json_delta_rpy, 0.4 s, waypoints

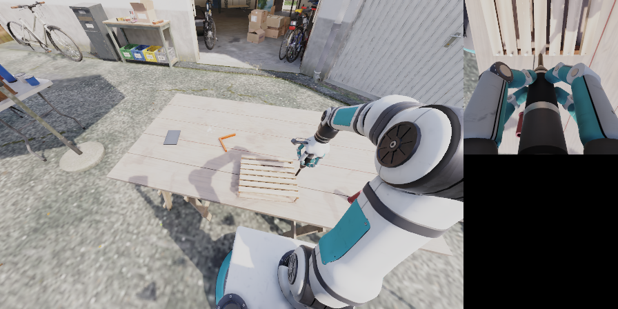R 527 -47 981, 0 3 -100, 68 -73 -2, 29, tips 0 -22 145, 22 -7 145, 14 18 145, -13 17 144, -20 -7 145. Base. Head 13 51. Camera 16 204 1577, 61 14 -78, 22 -97 0

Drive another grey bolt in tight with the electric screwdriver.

{"arm": {"position": {"x": 2.0, "y": 4.8, "z": 0.5}, "rotation": {"roll": -0.4, "pitch": -0.1, "yaw": 0.0}, "grip": 0.09, "thumb": {"thumb_x": 2.0, "thumb_y": 25.1, "thumb_z": -16.0}, "index": {"index_x": -38.1, "index_y": 16.8, "index_z": -33.0}, "middle": {"middle_x": -25.0, "middle_y": -34.0, "middle_z": -36.0}, "ring": {"ring_x": 24.2, "ring_y": -29.3, "ring_z": -30.0}, "little": {"little_x": 32.9, "little_y": 11.3, "little_z": -25.0}}}
